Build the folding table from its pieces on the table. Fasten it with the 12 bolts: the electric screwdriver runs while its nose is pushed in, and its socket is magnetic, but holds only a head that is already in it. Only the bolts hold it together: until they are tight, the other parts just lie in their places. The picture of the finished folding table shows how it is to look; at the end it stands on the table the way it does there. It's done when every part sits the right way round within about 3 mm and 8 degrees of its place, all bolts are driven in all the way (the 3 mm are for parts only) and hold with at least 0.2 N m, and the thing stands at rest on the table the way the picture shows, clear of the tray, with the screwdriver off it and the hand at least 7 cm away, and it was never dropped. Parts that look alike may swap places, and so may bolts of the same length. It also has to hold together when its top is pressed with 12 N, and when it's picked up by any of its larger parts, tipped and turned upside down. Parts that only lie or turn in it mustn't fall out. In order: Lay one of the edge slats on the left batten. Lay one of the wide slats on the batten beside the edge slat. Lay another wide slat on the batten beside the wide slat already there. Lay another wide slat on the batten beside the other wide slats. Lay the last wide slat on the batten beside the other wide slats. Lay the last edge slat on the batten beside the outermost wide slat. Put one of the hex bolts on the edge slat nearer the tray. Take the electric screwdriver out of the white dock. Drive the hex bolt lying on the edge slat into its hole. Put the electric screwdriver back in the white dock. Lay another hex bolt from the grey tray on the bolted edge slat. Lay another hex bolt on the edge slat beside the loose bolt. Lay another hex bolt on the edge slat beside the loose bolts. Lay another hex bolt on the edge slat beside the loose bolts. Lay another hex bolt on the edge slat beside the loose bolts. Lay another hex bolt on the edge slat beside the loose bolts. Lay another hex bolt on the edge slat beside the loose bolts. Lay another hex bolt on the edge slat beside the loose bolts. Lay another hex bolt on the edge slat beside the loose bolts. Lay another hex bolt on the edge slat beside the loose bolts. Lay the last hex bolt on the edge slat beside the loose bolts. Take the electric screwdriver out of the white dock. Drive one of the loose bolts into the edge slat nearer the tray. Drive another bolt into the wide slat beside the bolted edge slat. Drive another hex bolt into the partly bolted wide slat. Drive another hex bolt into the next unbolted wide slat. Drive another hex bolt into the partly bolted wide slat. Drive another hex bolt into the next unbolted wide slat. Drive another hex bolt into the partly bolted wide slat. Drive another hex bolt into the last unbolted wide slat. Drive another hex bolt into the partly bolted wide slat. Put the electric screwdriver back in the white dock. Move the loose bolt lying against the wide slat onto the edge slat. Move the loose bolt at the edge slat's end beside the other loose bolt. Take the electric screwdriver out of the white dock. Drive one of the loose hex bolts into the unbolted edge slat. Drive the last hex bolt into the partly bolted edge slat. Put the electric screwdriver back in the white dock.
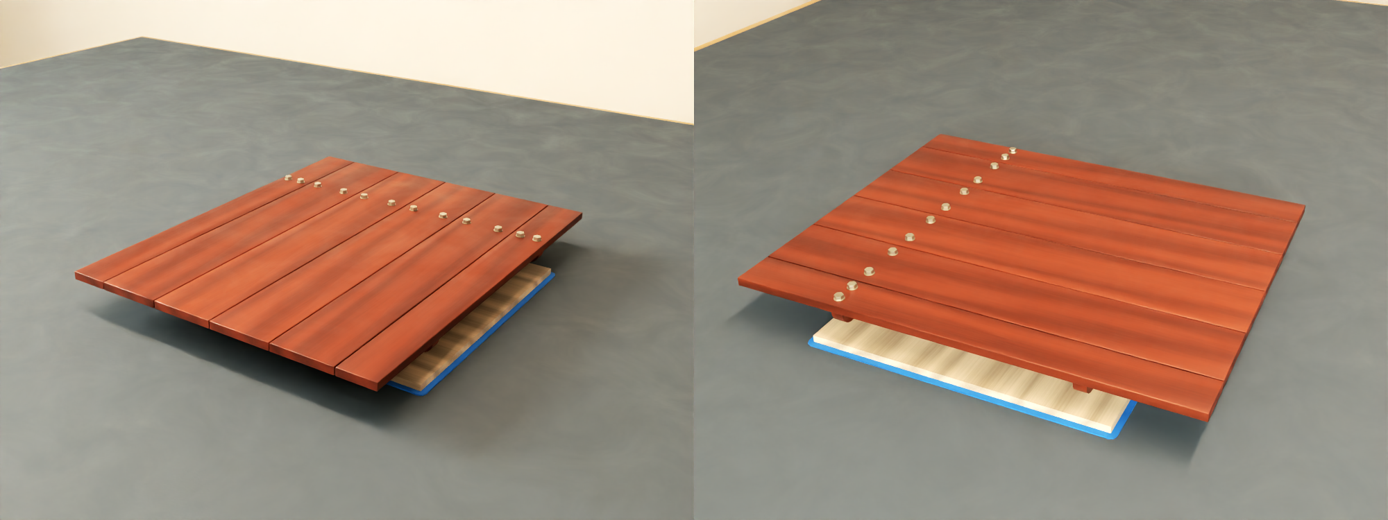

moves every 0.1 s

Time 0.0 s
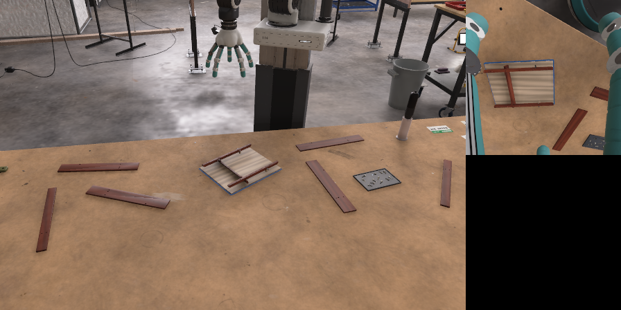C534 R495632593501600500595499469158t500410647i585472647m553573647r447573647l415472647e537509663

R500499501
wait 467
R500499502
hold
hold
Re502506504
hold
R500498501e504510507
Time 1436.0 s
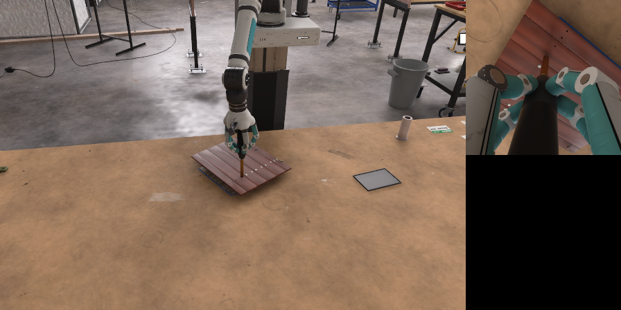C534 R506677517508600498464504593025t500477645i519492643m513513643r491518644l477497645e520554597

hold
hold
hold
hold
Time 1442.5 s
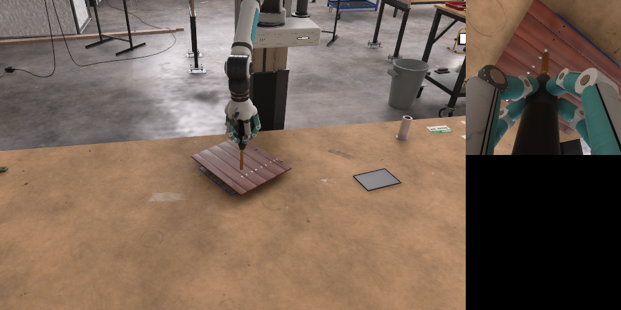C534 R506666516504600503462499592027t500478644i519493644m511517644r486518645l478493645e522549599

R510498508497480503500t499520488l532508477
R514499511496471505500t499520488
R517498513495465506500t499520488
R517499515495462507500t499520488i477512484l532509478
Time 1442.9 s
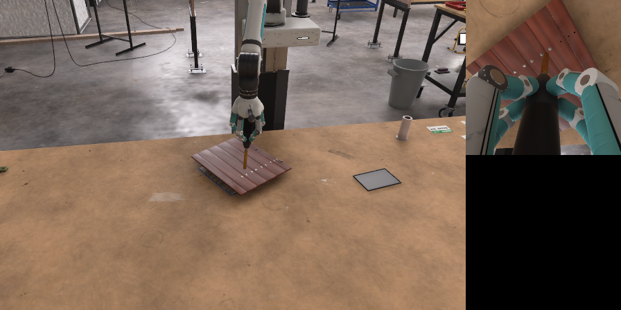C534 R511666520498600498429500571027t500478644i519493644m511517644r486518645l478493645e526542602

R517499515496461509500t499520488
R517499515498460510500t499520488r518473478
R518499514499460510500t499520488
R518499514500461511500t499520488i477513484l532508477
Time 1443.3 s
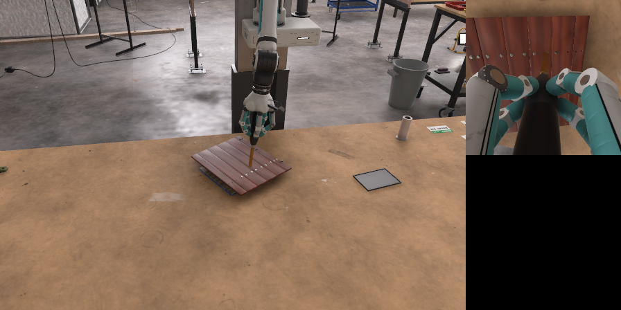C534 R518666525488599489402490520027t500478644i519493644m511517644r486518645l478493645e533534606

R517499514500462512500t499520488
R517499514501462512500t499520488
R518500515503462513500t499520488
R518500514504462515500t499520488i478513484r519473477
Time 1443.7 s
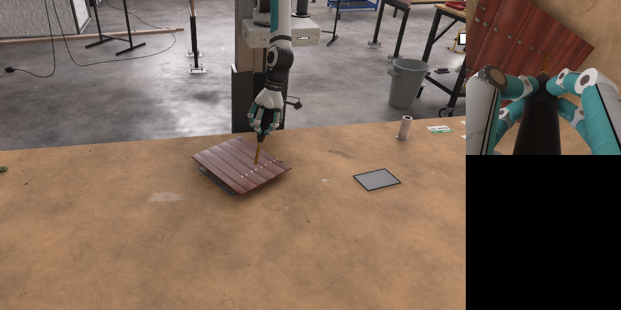C534 R526667531478596480411472464027t500478644i519493644m511517644r486518645l478493645e539529610

R517500514505463516500t499520488
R517500514505464516500t498520488l532509477
R517501514506464516500t498520488
R517502515507464517500t498520488
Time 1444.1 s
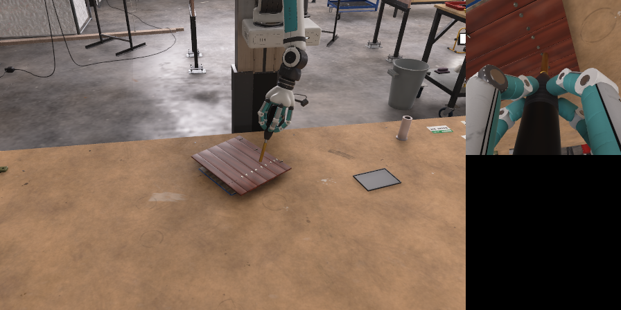C534 R533668536469591473451460422027t500478644i519493644m511517644r486518645l478493645e546527612

R516502514508465518500t498520488
R516502514509465519500t498519488i478512485
R517503513510466520500t498519488
R517504514510467521500t498519489
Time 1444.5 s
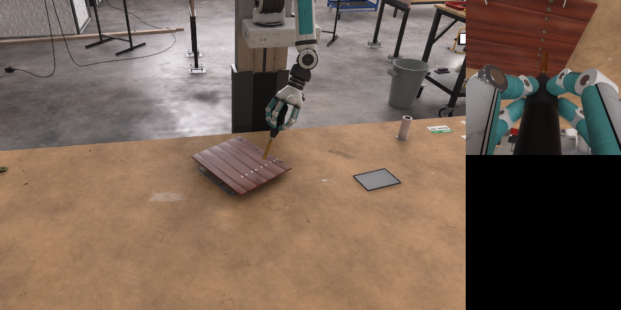C534 R540669542460585466508466406027t500478644i519493644m511517644r487518645l478493645e554527613

R517505514511468522500t498519489
R517506514512468522500t498519488r518472476
R517506513513469523500t498519488
R517507514514470523500t498519489i479513485
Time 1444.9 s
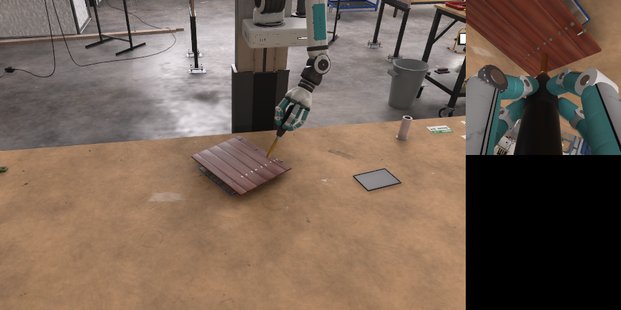C534 R547672547451577458558493419027t500478644i519493644m511517644r487518645l478493645e563531613

R517507513515471524500t498519489
R517508513515472525500t498519488r518472477
R517509512516473525500t498519488l532510477
R517510512517474525500t498519488
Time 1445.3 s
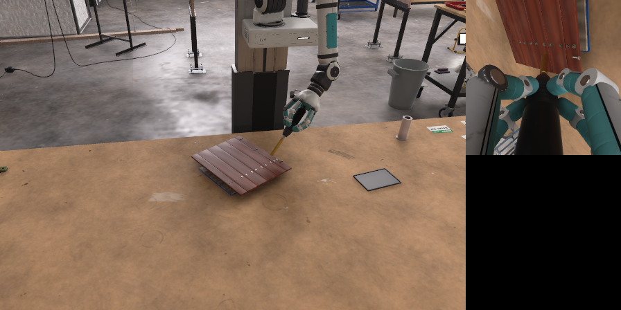C534 R555676552444568453581534453027t500478644i519493644m511517645r487518645l478493645e574537612

R516510512517475526500t498519489
R516511513518475527500t498519488r518473477
R517511513518476528500t498519488
R517512513519478528500t498519489l533509476
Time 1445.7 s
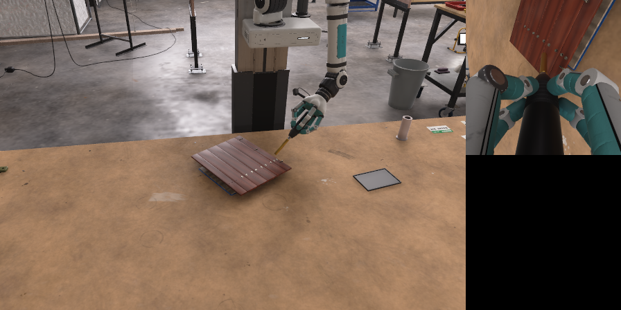C534 R562680557437557447569572496027t500479644i519493644m512517645r487518645l478494645e585547613

R518512513520479528500t498519489
R517511513520480529500t498519489l532509477
R517511514520481529500t498519489i479512486
R517511513521482529500t498519489
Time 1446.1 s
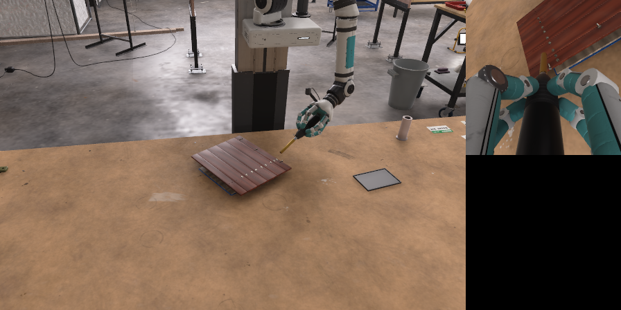C534 R569685562432545443529589536027t500479644i519494644m512517645r487518645l478494644e596558616

R517512512522483530500t498519489
R517512511522484531500t498518489
R517512511523486531500t498518489
R516512512523487531500t498518489i480512486r518472477
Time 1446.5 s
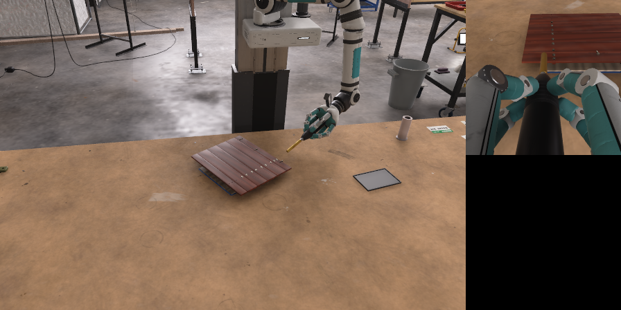C534 R577691567428533439479573565027t500479644i519494644m511517645r487518645l478493644e605571620

R515514512523488531500t498518489
R514516511523490530500t498518489m484478482
R507518505517493523500t498518489
R497521498509496512500t498518489
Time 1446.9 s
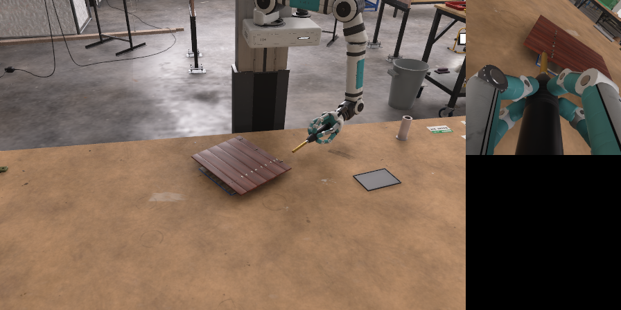C534 R583698570425522437445534576027t500479644i519494644m511517645r487518645l478493645e610585624

R489517493t498518489
R488509492t498518489
R491502495t498518489
Rt498518489l531510477
